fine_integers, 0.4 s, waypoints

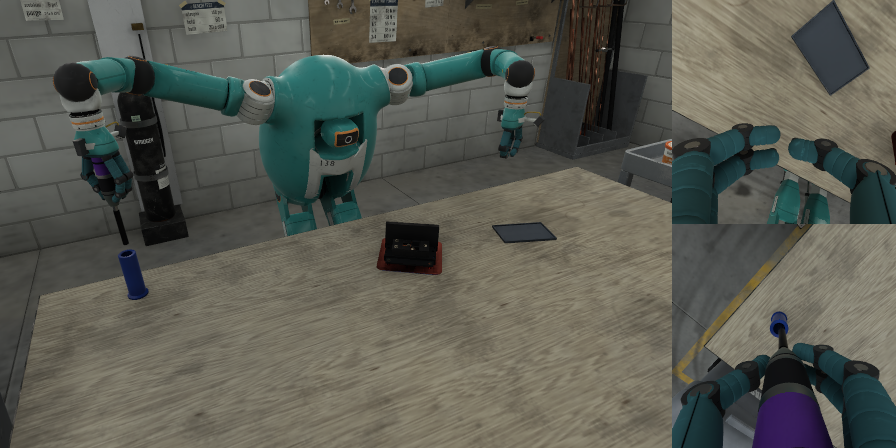R 377 -647 267, 2 3 -100, 67 74 4, 21, tips 0 -20 145, 12 16 146, -12 19 146. L 436 405 183, 0 0 -100, 49 -87 0, 7, tips 0 13 130, 12 -11 131, -12 -12 131. Base. Camera 1409 -568 664, -81 35 -47, 41 91 -3
37657,-64677,26721,11211,29289,586,2096,0,-2049,14509,1152,1626,14583,-1152,1888,14570,43582,40500,18336,30346,8036,-75,694,0,1259,12951,1151,-1139,13095,-1151,-1152,13094,0,0,0

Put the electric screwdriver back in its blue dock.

37502,-65201,26421,11235,29249,468,642,0,901,13053,1151,-534,13586,-1152,-772,13282,43565,40544,18330,30345,8034,-68,721,0,1222,12973,1152,-1152,13098,-1151,-1164,13096,-1,1,0
